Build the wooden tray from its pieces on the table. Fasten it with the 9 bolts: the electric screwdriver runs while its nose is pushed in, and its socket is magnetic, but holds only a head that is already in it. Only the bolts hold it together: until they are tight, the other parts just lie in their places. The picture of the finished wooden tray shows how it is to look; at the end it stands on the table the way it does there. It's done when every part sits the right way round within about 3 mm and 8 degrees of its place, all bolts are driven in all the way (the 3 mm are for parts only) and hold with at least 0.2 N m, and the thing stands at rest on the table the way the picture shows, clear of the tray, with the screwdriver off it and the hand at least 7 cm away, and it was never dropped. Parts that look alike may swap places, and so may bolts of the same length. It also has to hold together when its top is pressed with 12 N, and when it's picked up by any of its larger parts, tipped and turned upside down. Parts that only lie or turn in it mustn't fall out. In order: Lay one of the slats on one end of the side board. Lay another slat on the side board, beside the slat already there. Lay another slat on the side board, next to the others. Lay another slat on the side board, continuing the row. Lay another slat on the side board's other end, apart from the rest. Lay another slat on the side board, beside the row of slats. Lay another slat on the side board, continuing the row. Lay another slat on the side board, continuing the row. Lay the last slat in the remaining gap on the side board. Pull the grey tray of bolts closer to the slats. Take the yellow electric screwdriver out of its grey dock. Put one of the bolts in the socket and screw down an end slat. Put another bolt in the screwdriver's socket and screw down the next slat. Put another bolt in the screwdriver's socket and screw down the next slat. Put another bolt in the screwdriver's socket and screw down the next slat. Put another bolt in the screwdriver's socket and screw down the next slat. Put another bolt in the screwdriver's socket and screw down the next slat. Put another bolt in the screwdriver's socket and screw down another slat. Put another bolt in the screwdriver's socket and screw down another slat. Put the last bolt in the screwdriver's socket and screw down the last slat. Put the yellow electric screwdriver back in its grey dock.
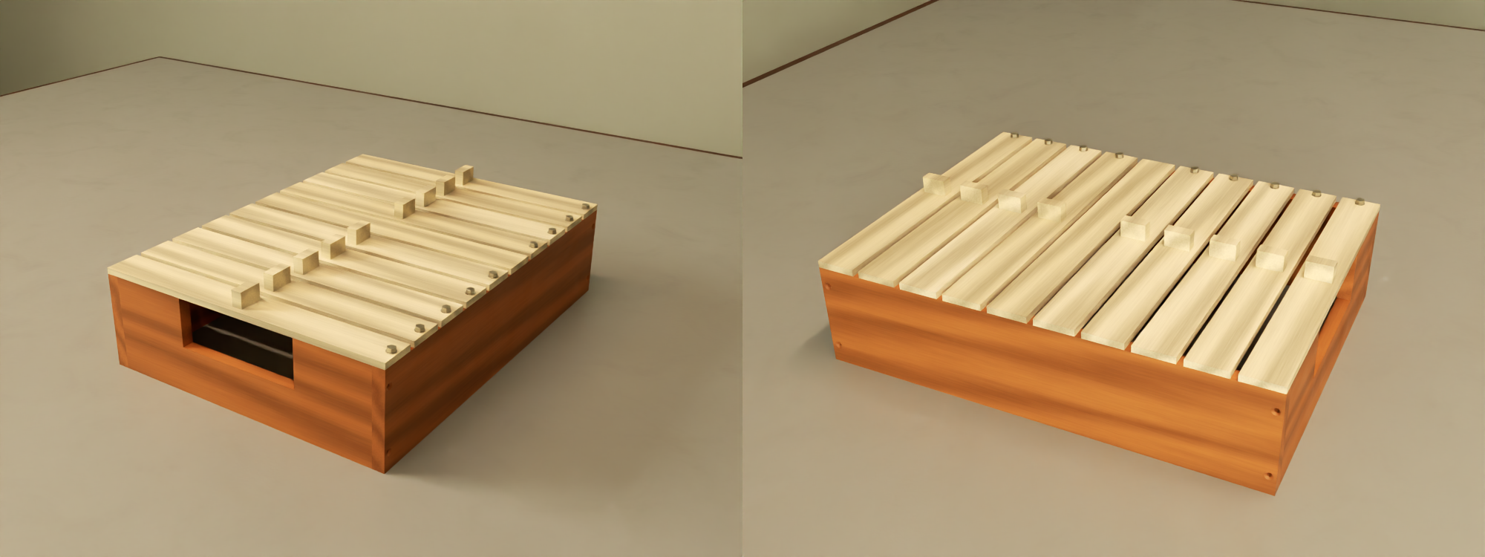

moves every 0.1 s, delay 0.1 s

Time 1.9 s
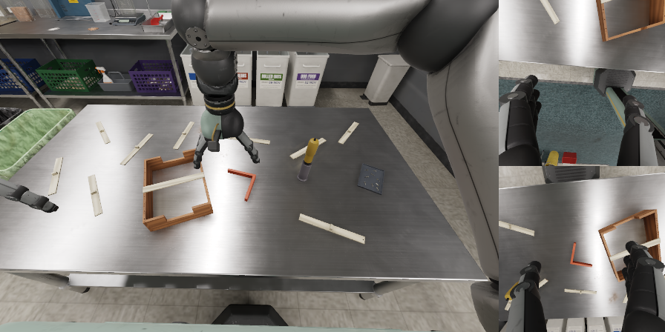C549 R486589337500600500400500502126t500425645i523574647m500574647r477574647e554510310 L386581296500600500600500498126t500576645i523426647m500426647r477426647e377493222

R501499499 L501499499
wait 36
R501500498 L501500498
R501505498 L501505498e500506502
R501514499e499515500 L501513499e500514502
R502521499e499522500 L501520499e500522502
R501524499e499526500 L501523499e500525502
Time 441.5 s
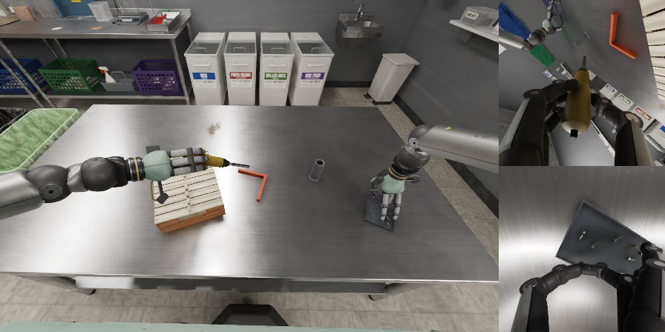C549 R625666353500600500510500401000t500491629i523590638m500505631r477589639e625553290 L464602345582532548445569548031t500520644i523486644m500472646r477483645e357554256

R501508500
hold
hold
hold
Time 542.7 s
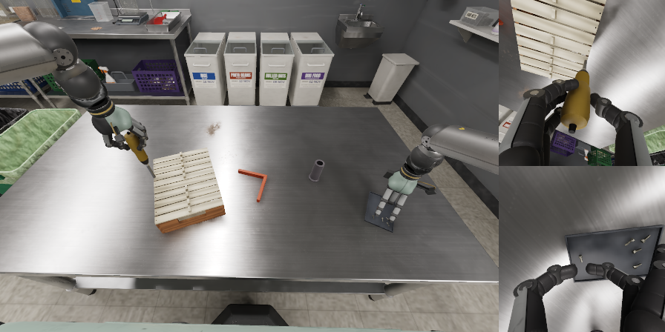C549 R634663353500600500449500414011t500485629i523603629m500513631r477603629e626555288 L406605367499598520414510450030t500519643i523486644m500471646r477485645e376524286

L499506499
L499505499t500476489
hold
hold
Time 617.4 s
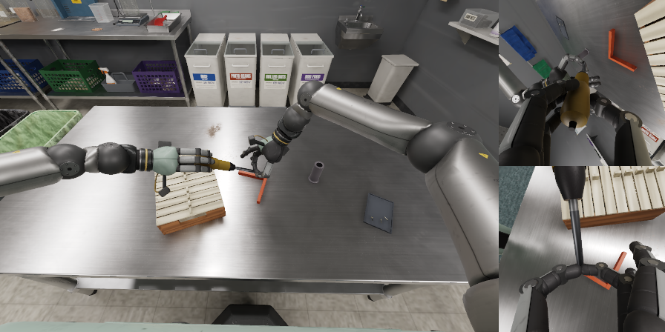C549 R505631359449585485471500596000t500491629i523578645m500505630r477578645e589561314 L468607348585541532448571547030t500519643i523487644m500471646r477486645e361549267

hold
L504500499
hold
L501499498
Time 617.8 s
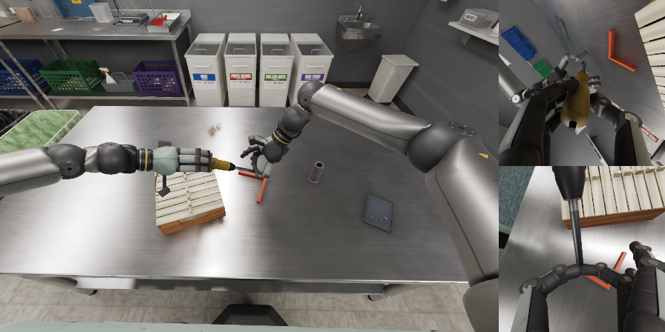C549 R505631359449585485471500596000t500491629i523578645m500505630r477578645e589561314 L468607348585541532448571547030t500519643i523487644m500471646r477486645e361549268

L498497497
L499497497
L501498498
hold
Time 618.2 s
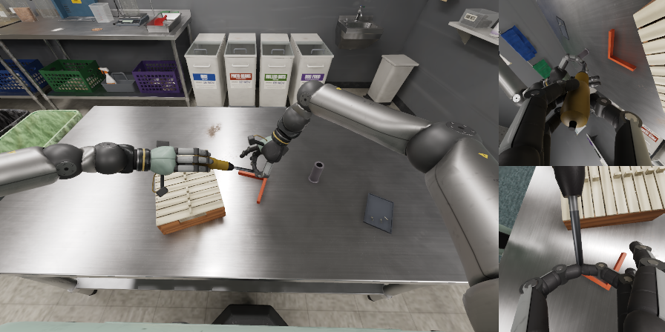C549 R504630359449585485471500596000t500491629i523578645m500505630r477578645e589561314 L467606347585541532448571547030t500519643i523487644m500471646r477486645e361549266

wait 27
R499499498t500502498m500495497
Rt500499500m500499500
Rm500501500 L501498498
Rt500499500
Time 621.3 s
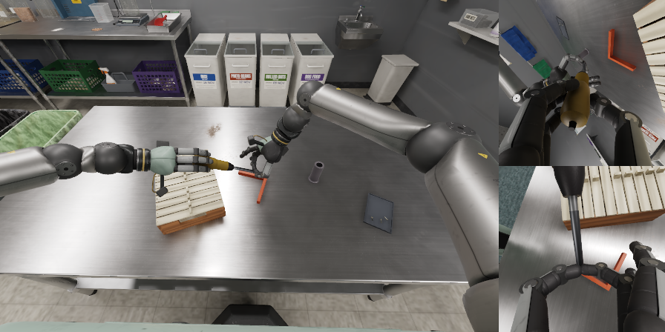C549 R504631359449585485471500596000t500491629i523578645m500504630r477578645e589561314 L466606347585541532448571547030t500519643i523487644m500471646r477486645e361549266

R500499498t500499500m500502500 L500497498t500474487
R502500499t500498500m500502500 L498496498
R504501500t500494500i500502499m500506500r500502499 L495494497
R507503500t500494500i500512494m500507500r500512494 L492492496r500507497
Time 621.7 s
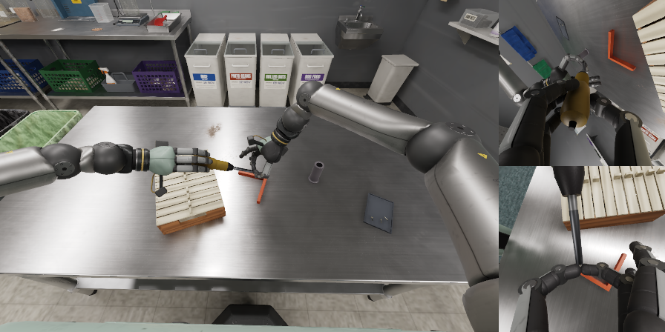C549 R504631359449585485471499596000t500489629i523578645m500506630r477578645e589561314 L466606347585541532448571547030t500519643i523487644m500471646r477486645e360549264

R509503499501498500500i500514492m500506500r500517491 L492492496500499500500
R510502498503495500500t500499500i500514492r500516490 L496493497498498502500
R515502496507489500500i500513491r500512492 L497493497495495504500
R524505493512480500500i500510492r500507494 L497491496493491507500
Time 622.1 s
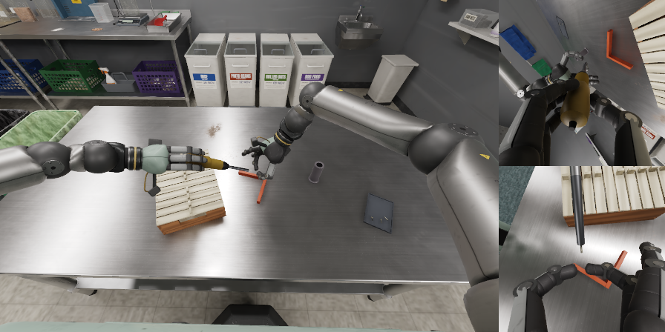C549 R508632359450585485465497594010t500485629i523594637m500513630r477595636e592560313 L463603346584544533445571544030t500519643i523487644m500471646r477486645e359548261

R532506491516472501500i500507494r500508493 L494490495491488510500
R538507490519466501500e522487491 L492490493489486512500
R541508490520464500500r500504496 L490492492489484512500e502486503
R542508489520463500500r500504496 L490494491490483511500
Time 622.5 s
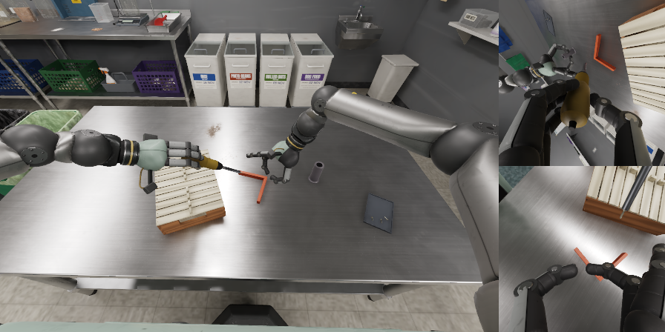C549 R522635356456589486430475567010t500485629i523602630m500513630r477600632e601555309 L459600344569561540428566522030t500519643i523487644m500471646r477486645e359544260

R542508488519462500500 L490495491491483511500
R543509488518461500500r500502498 L490497491491483512500
R544508488518460499500 L490495492492482512500
R545508488517460499500 L490497492492481512500e516472525
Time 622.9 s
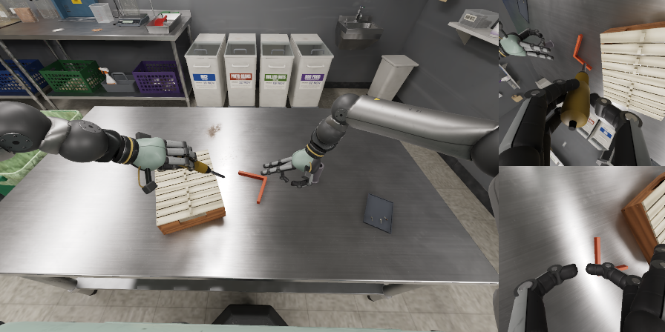C549 R540640352463592489407464510010t500485629i523602630m500513630r477599632e612551302 L454600341546576545416554494030t500519643i523487644m500471646r477486645e361538265

R544509487516459499500 L490497492493480512500
R544509488515459499500r500503498 L489497492494479512500
R543509489515459498500e514489486 L490498491495479512500
R542509489514459498500r500504496 L490500492496480512500e534465532
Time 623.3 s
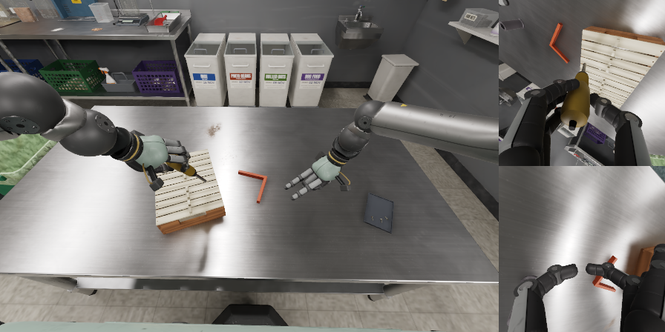C549 R559643347471595491420470448010t500485629i523602630m500513630r477599632e620547295 L448599338518587547415537463030t500519643i523487644m500471646r477486645e370524277

R541508489513459498500r500503497 L490501493497480511500e540459530
R542509489512458497500 L490500493498480511500e547453526
R543510489511458497500 L491501492499480512500r500506498e554454522
R543510489510457497500 L490503493500480512500e560459520
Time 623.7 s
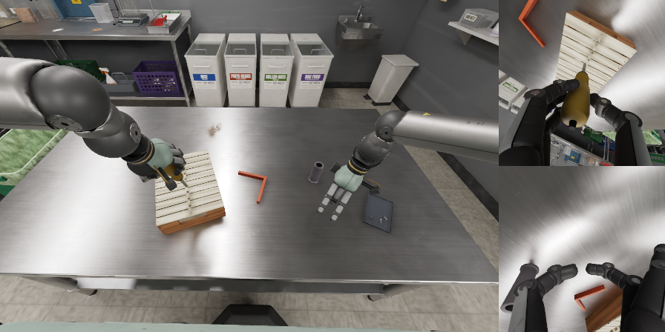C549 R577648343479597494466486407010t500485629i523602630m500513630r477602629e626544288 L443601336490589544425522438030t500519643i523487644m500471646r477486645e389506288

R542509489510457497500e513506484 L490504493501480512500e563465518
R541508489509458496500 L490506494502481511500e563476519
R541509488508458496500e512509484 L492508494502483510500e559486517
R538508491507458496500 L494510495502487508500e548496515
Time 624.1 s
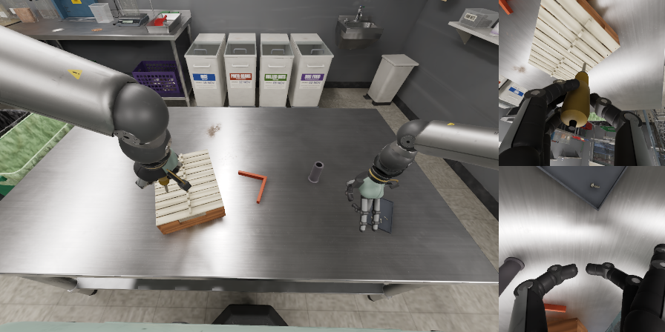C549 R595652339487599496528500404010t500485629i523602630m500513630r477602629e631545280 L438603333462584538443511419030t500519643i523487644m500471646r477486645e414494295

R539508489506458495500e509508486 L496510496502491506500
R540507489505458495500 L497508498e518506511
R538509489504460495500 L499505499500499501500
R533511490503463495500e506508488
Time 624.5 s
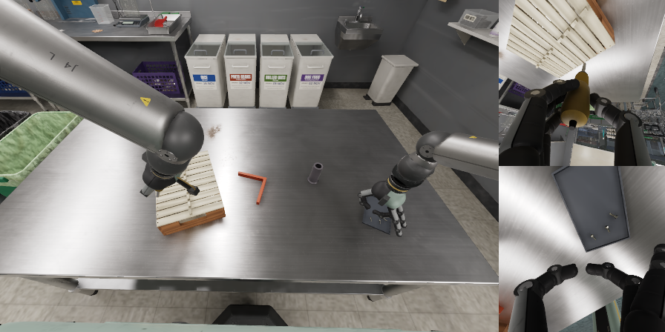C549 R613657334494600498579503439010t500485629i523602630m500513630r477602629e636549273 L436608333452580535451509413030t500519643i523487644m500471646r477486645e423496300

R527510493502471496500 Le501501500
R518514494501481497500e501507499
R509513498501489499500 L499498500501500500500
R503513497 Le502501503
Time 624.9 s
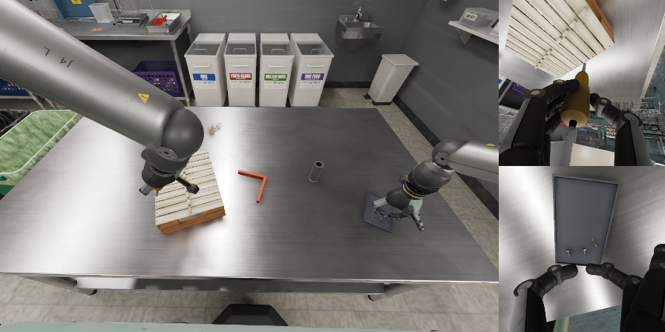C549 R624661332500600500596500473010t500485629i523602629m500513630r477602629e637550271 L436607333452580535451508413030t500519643i523487644m500471646r477486645e423495299

R500505499
L499499498
R499500499
Lt500474488
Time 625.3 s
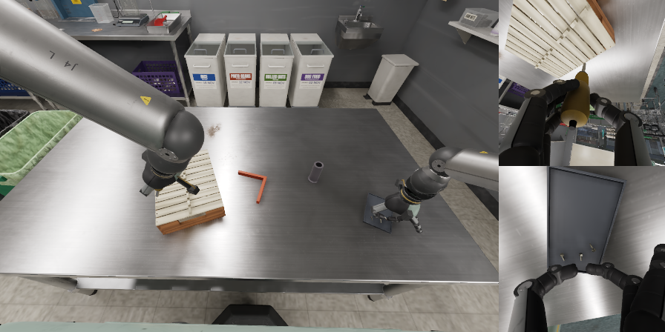C549 R624665332499600500597501475010t500485629i523602629m500513630r477602629e637551272 L436608333452580535451509413030t500519643i523487644m500471646r477486645e424495299

hold
hold
hold
hold
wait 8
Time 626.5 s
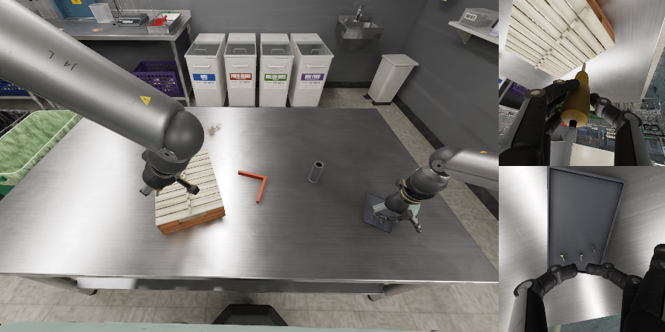C549 R624665332499600500597501474010t500485629i523602629m500513630r477602629e637551272 L436608333452580535451509413030t500519644i523487644m500471646r477486645e424495299

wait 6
L499500498
L500502496
L500503496
L499503497
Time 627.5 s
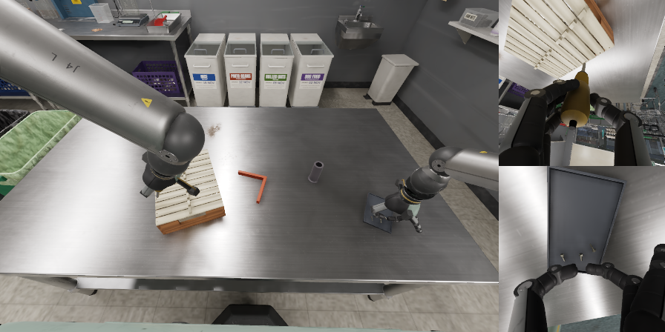C549 R624665332499600500597501474010t500485629i523602629m500513630r477602629e637551272 L437609332452580535451509413030t500519644i523487644m500471646r477486645e424496300

L497504499
L497503500
L497502500
L498502499
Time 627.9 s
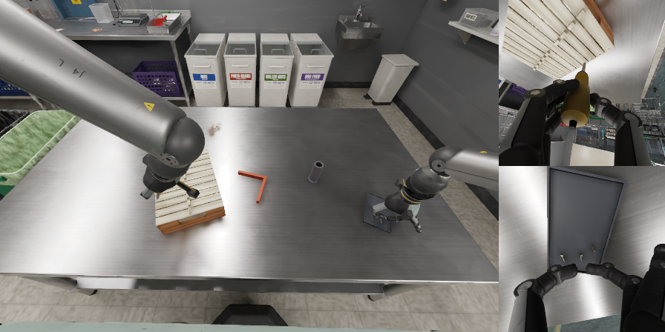C549 R624665332499600500597501474010t500485629i523602629m500513630r477602629e637551272 L436611332452580535451509413030t500519644i523487644m500471646r477486645e424497301

L498502499
L498502500
hold
L499501499
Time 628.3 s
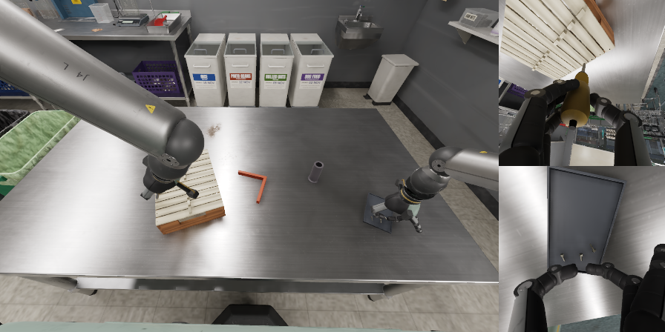C549 R624665332499600500597501474010t500485629i523602629m500513630r477602629e637551272 L435612333452580535451509413030t500519644i523487644m500471646r477486645e424498302

L498501499
L498501499
hold
hold
L498501499
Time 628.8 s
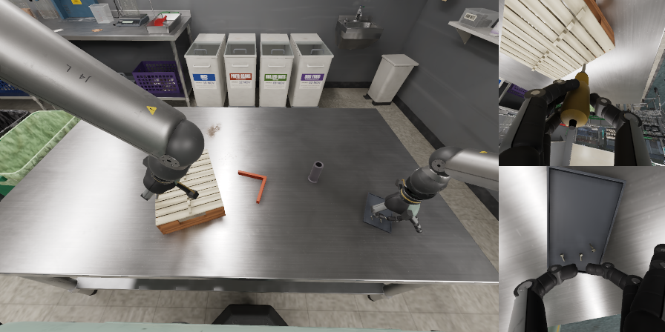C549 R624665332499600500597501474010t500485629i523602629m500513630r477602629e636551272 L435613333452580535451509413030t500519644i523487644m500471646r477486645e424499303

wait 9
Lm500533487
L495498502499499498500
L486493508495499493500
L477490512492499488500
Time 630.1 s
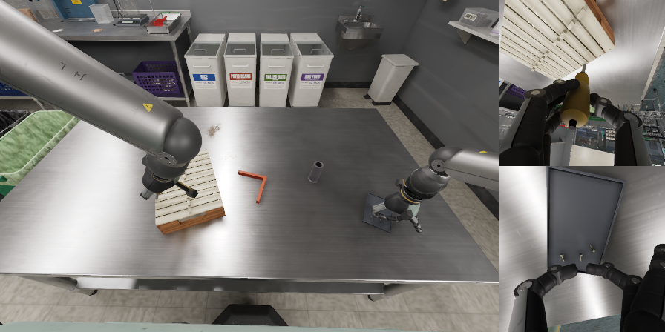C549 R624665332499600500597501474010t500485629i523602629m500513630r477602629e636551272 L433611334455583532452508412030t500519644i523487644m500471646r477486645e416498300

L472489513492500485500
L471490512493500484500e433517468
L470492513493500484500
L470494514492500485500e449531475
